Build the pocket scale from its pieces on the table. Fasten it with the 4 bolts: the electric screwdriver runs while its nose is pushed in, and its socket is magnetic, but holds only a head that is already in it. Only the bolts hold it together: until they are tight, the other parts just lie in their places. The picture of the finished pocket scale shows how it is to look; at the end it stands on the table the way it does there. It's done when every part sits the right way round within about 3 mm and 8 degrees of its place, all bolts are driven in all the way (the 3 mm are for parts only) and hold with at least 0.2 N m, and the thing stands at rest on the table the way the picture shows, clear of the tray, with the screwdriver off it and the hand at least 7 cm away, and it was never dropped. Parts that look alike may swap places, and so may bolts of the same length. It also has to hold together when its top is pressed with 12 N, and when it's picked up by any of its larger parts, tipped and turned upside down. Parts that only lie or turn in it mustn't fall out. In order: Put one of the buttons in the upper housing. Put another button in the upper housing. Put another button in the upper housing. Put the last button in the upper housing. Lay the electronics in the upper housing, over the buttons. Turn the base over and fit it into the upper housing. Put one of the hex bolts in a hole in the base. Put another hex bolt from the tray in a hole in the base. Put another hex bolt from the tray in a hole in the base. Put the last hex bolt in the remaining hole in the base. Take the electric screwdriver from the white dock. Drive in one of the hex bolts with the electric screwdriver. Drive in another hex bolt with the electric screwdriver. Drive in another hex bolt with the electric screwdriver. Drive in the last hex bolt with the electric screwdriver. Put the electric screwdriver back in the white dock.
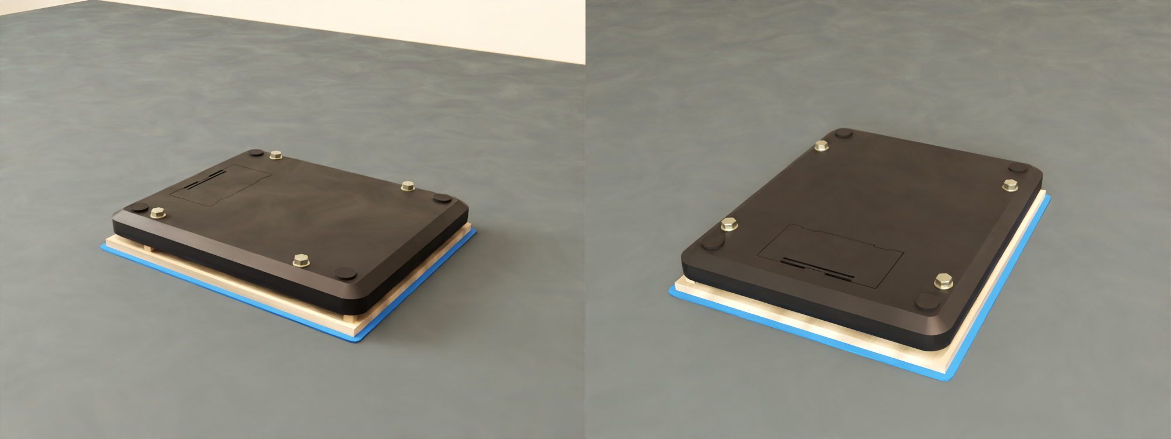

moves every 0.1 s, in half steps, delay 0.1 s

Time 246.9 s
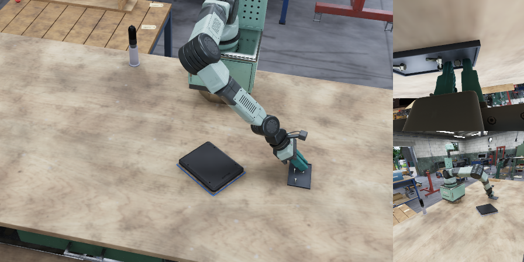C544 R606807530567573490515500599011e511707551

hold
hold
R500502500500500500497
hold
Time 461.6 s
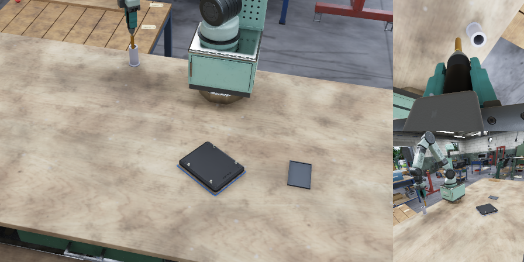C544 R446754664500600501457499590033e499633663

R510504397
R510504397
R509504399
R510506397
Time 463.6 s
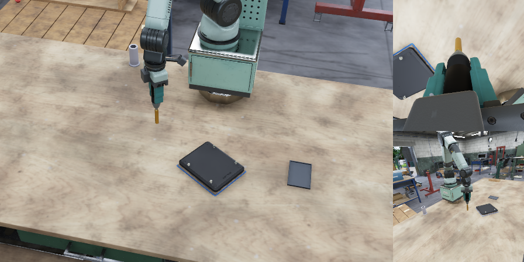C544 R478760559500600500457500590033e493638610

R560504415
R561504416
R561506416
R561506416
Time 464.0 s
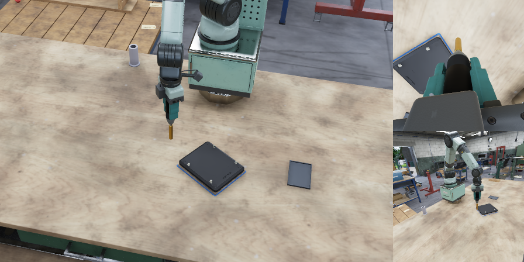C544 R491761541500600500457500590033e497642597

R555516424
R546530437
R530536460
R512532484
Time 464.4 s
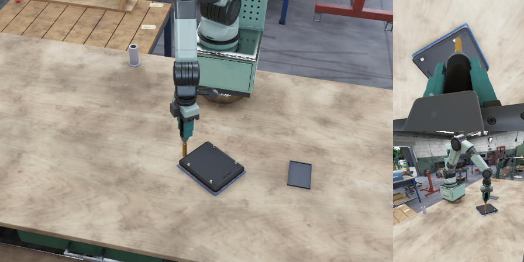C544 R502766526500600500457500590033e501649585

R502520497
R498506499
hold
hold
Re577488481
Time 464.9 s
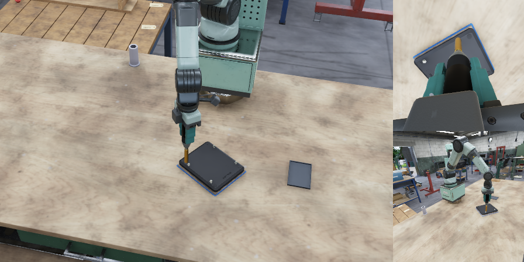C544 R503770525500600500457500590033e501652581

hold
R501494496
hold
hold
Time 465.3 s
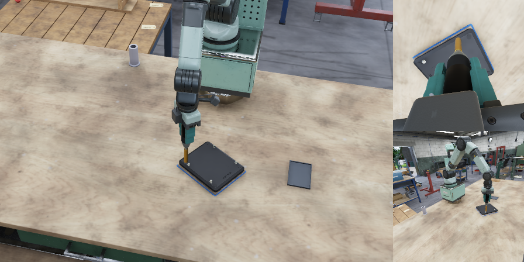C544 R503770525500600500457500590033e511650579

hold
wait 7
R504500501
R508502503
R508504503
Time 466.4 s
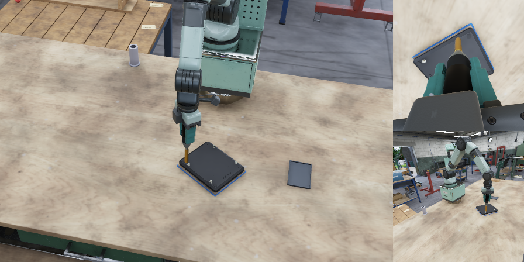C544 R503770525500600500457500590033e511650579

R505506504
R505506504
R503506502
R502506501
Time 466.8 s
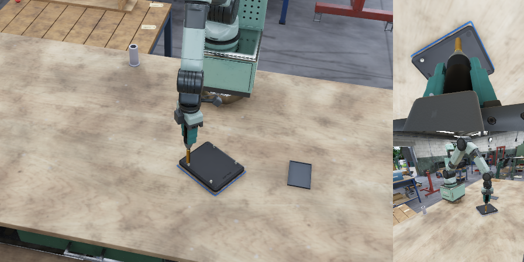C544 R505772526500600500457500590033e512651578

R500506500
R500506500
R500504500
R500504500
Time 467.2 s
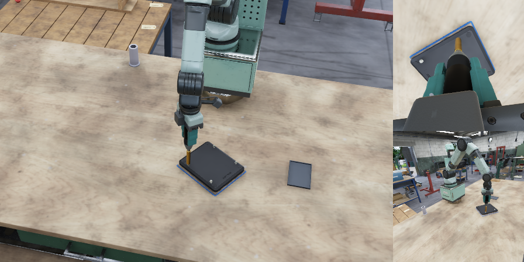C544 R505773526500600500457500590033e512652577

R500504500
hold
R500504500
R500506500
hold
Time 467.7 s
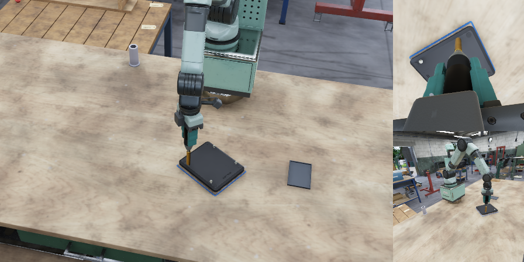C544 R505774526500600500457500590033e512652577

R500506500
R500508500
hold
R500508500
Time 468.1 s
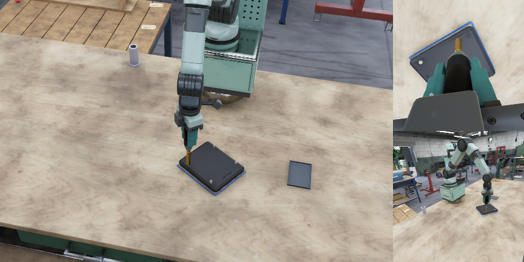C544 R505775526500600500457500590033e512652577

hold
R501508498
hold
R497508500
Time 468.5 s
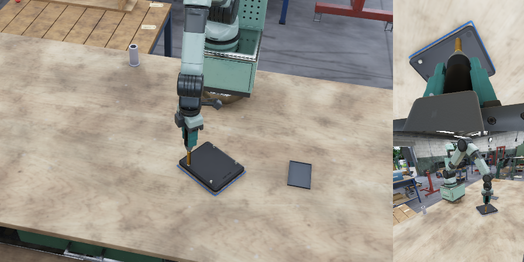C544 R505775526501600500456500590033e511653576

hold
R498508499
hold
hold
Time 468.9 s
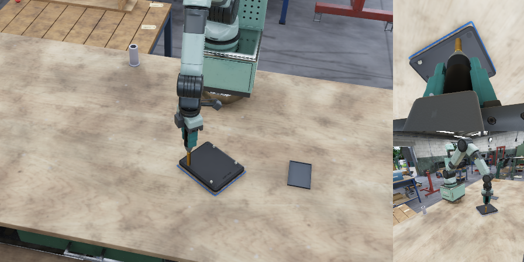C544 R505776526501600500457500590033e511653576

R499506502
hold
hold
R498506499
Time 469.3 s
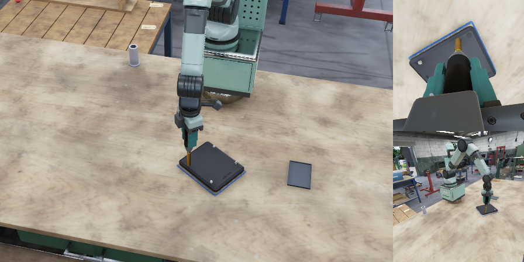C544 R505776526501600500457500590033e511653576

hold
hold
R499508502
hold
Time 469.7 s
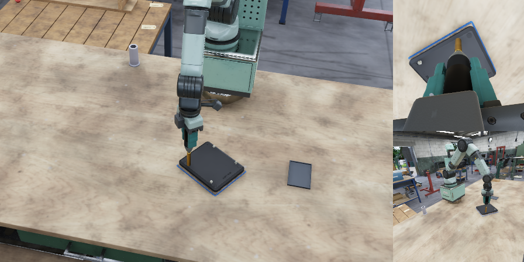C544 R505776526501600500457500590033e511653576

hold
hold
hold
hold
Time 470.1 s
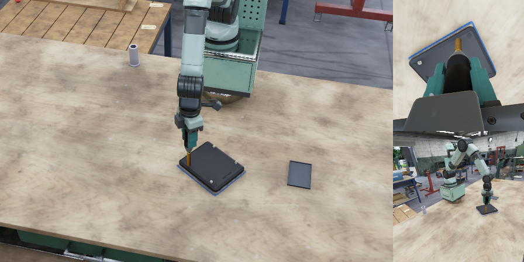C544 R505776526501600500457500590033e511653576

hold
R498508499
hold
hold
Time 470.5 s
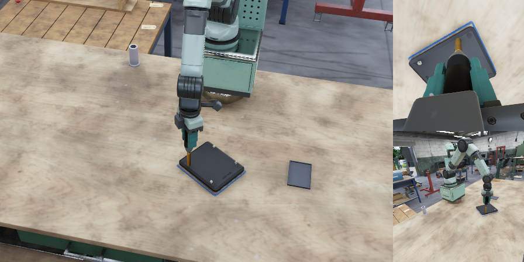C544 R505776526501600500457500590033e511653576

R499506502
hold
hold
hold
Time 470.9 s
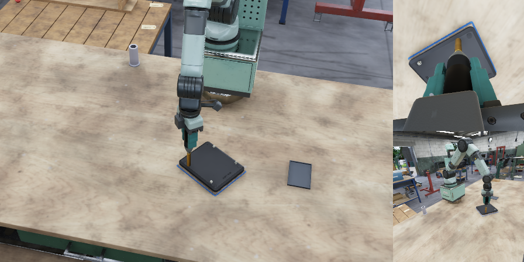C544 R505776526501600500457500590033e511653576

R498508499
hold
hold
R499506502
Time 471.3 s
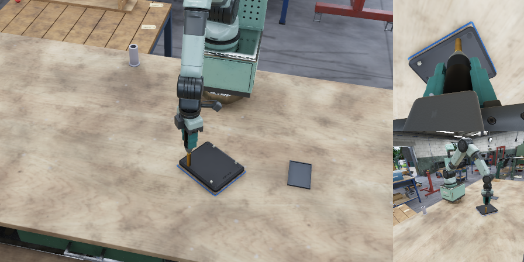C544 R505777526501600500457500590033e511654575

R499508502
hold
hold
hold
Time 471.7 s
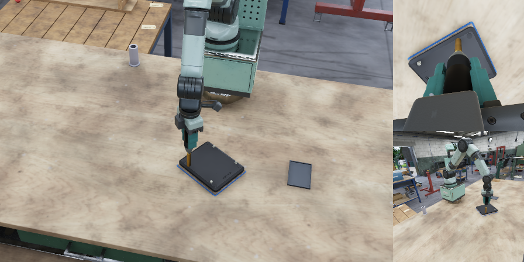C544 R505777526500600500456500590033e511654575

hold
hold
Re571504479
hold
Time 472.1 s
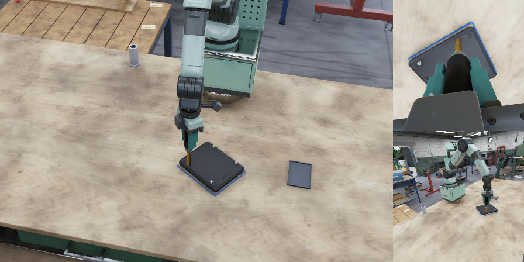C544 R505777526501600500456500590033e511654575

hold
R497500500
R497490500
R499480502
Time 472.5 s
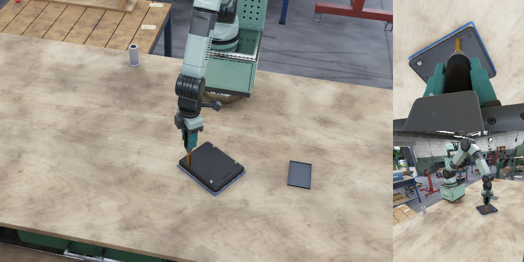C544 R505776526501600500456500590033e520653573

R500470500
R513466482
R532474461
R546486449
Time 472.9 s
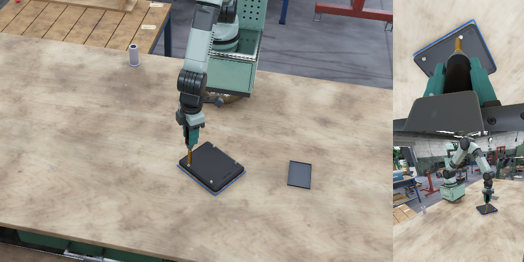C544 R507771524500600500457500590033e522651576

R551496443
R551500443
R547500445
R538500456
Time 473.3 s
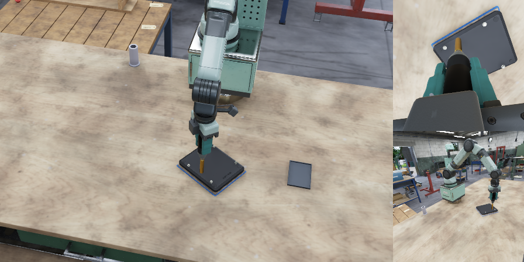C544 R517770512500600500457500590033e528655571

R523500473
R511498486
R504500495
hold
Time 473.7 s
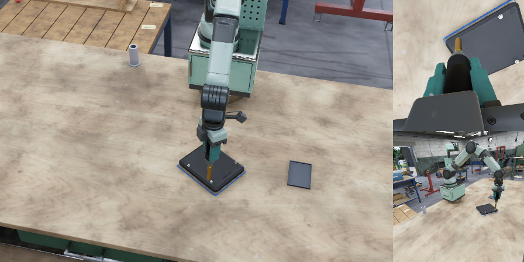C544 R522770507500600500457500590033e531659568

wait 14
R502498501
R506500502
R508502503
R508504503
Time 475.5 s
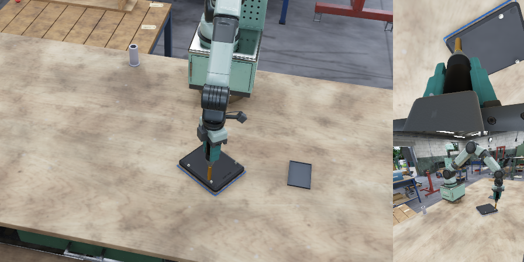C544 R522770507500600500457500590033e531659568

R508506503
R506506502
R503506502
R502506501
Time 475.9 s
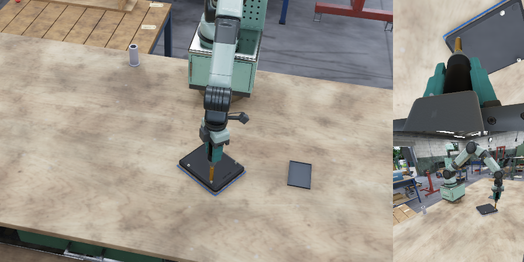C544 R524772507500600500457500590033e532659568

R500506500
R500506500
R500504500
R500504500
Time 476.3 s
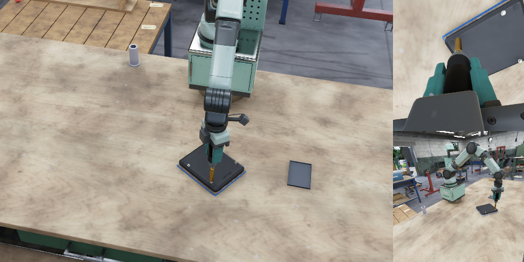C544 R524774507500600500457500590033e532660567

R500504500
hold
R500502500
R500502500
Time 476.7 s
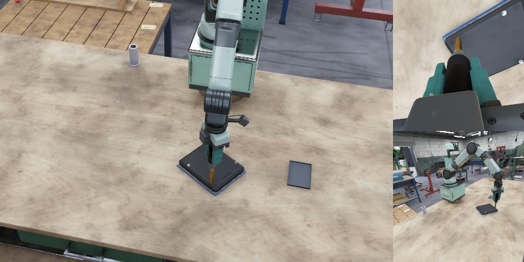C544 R524775507500600500457500590033e532660567

R500502500
R500504500
hold
R500506500
hold
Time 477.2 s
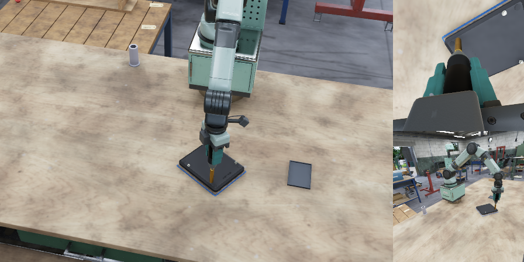C544 R524775507500600500457500590033e532661566

R500506500
hold
R500508500
hold
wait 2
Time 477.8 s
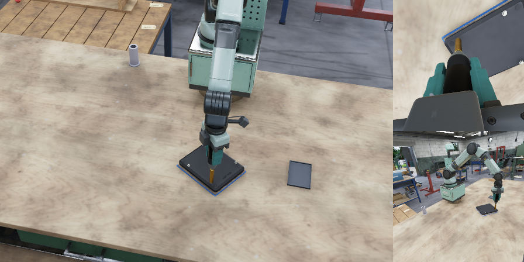C544 R524775507500600500457500590033e532661566

R502508501
hold
R500508500
hold
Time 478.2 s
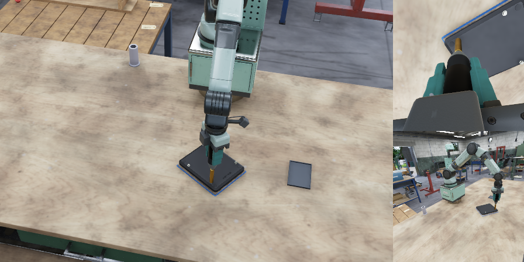C544 R524776507500600500457500590033e533661566

hold
R500508500
hold
hold
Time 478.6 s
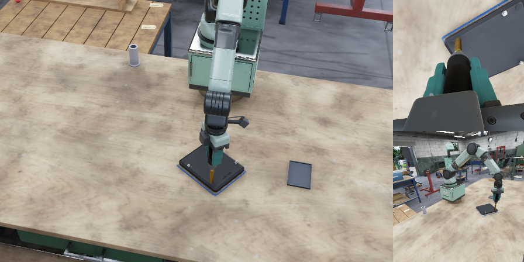C544 R524776507500600500457500590033e532661566

hold
R500508500
hold
hold
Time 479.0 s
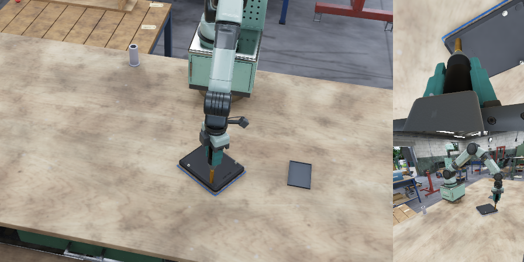C544 R524776507500600500457500590033e532662566

R500508500
hold
hold
hold
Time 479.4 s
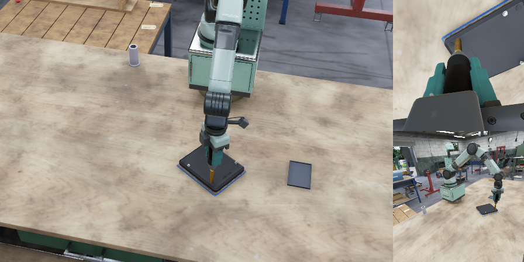C544 R524776507500600500457500590033e532662566

R500508500
hold
hold
hold
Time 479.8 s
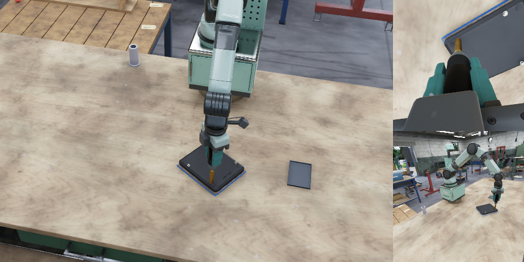C544 R524776507500600500457500590033e532662566

R500508500
hold
hold
R500508500
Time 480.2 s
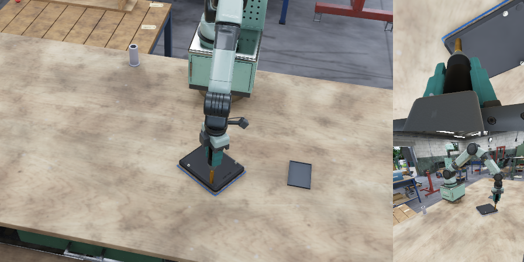C544 R524777507500600500457500590033e532662566

hold
hold
R500508500
hold
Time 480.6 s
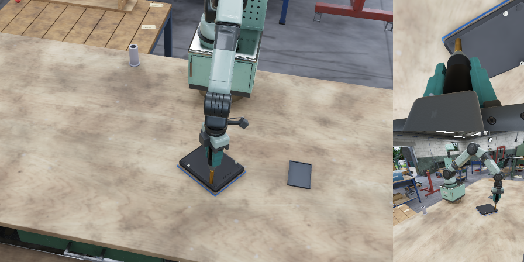C544 R524777507500600500457500590033e532662566

hold
hold
hold
hold
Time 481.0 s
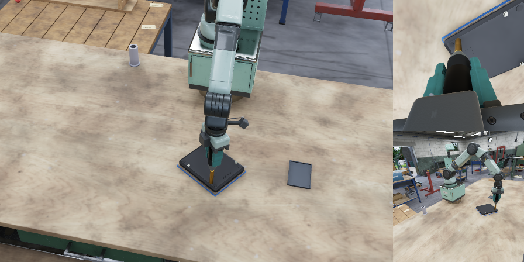C544 R524777507500600500456500590033e532662566

Re522506497
hold
hold
R500504500
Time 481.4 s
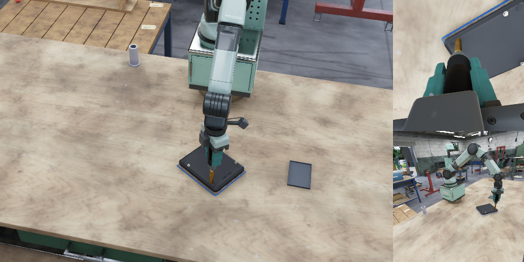C544 R524777507500600500457500590033e535662565

R500496500
R502484501
R502472501
R508462509
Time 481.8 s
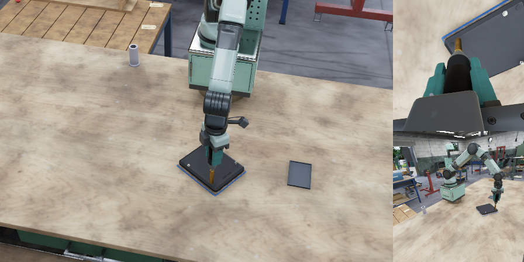C544 R524776507500600500457500590033e535661566

R528472529
R547484548
R556492558
R557498561
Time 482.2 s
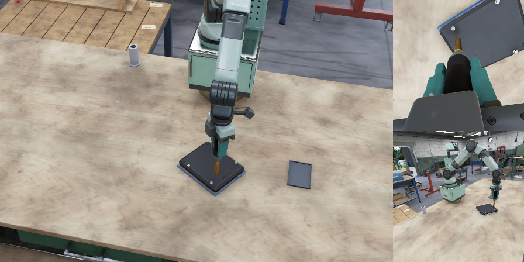C544 R530770513500600500457500590033e538655571

R556500558
R549500552
R535500537
R519500522
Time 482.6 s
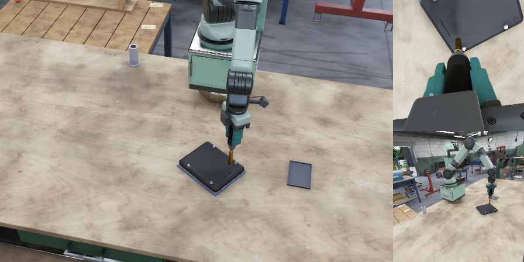C544 R540770524500600500457500590033e545649578

R510498510
hold
hold
hold
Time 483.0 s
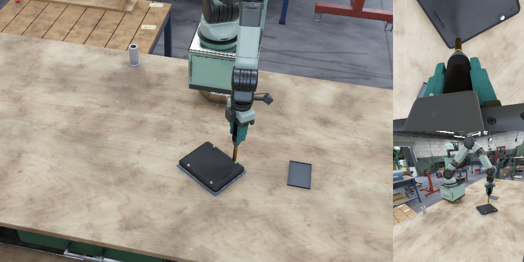C544 R544770528500600500457500590033e546648580

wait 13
R500500500
R503500502
R505502504
R508504503
R506506505
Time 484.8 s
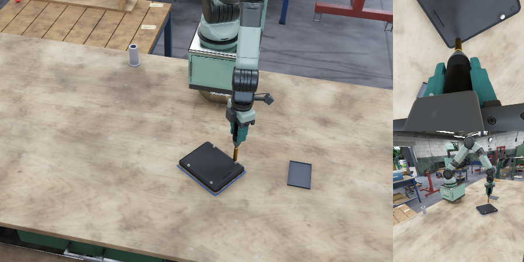C544 R545771529500600500457500590033e546648579

R506506505
R503506502
R502506501
R500506500
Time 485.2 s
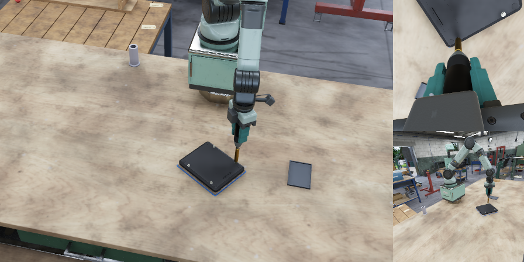C544 R546772529500600500457500590033e547649579

R500506500
R500506500
R500504500
R500504500
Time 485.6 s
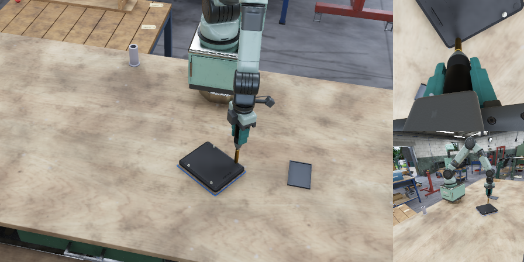C544 R546774529500600500457500590033e547650578

R500504500
R500502500
R500502500
R500504500
hold
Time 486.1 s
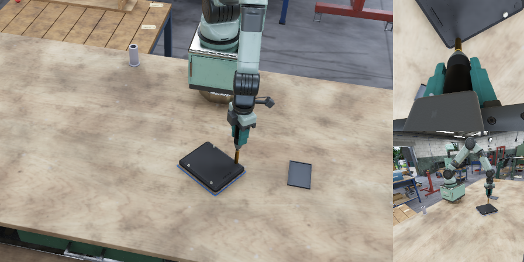C544 R546775529500600500457500590033e547650578

R499506502
hold
R499506502
R500506500
R500508500
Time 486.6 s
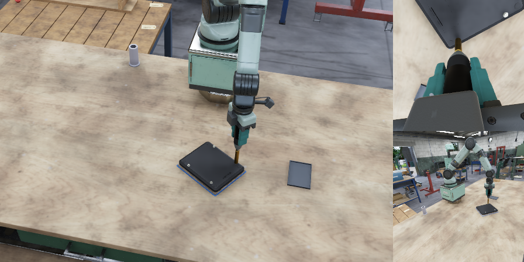C544 R546775529501600500457500590033e547650577

hold
R499508502
hold
hold
